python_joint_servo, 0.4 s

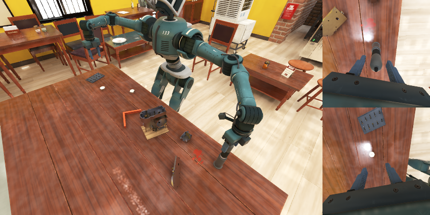R joints 105 62 -98 96 -82 95 116, 469 -341 277, 0 0 -100, -99 -14 0, 52. L joints 106 79 -119 42 -78 83 -143, 346 730 190, 0 0 -100, -97 26 0, 59. Torso joints 402. Base. Camera 806 777 766, -48 -53 -70, -74 67 1
right.servo_j([1.839, 1.075, -1.711, 1.673, -1.433, 1.654, 2.027])
right.gripper.move(0.052)
left.servo_j([1.854, 1.382, -2.079, 0.742, -1.368, 1.456, -2.498])
left.gripper.move(0.059)
torso.move(0.402)
base.move(0.000, 0.000, 0.000)

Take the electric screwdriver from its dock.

left.servo_j([1.738, 1.363, -2.085, 0.717, -1.282, 1.370, -2.517])
left.gripper.move(0.043)
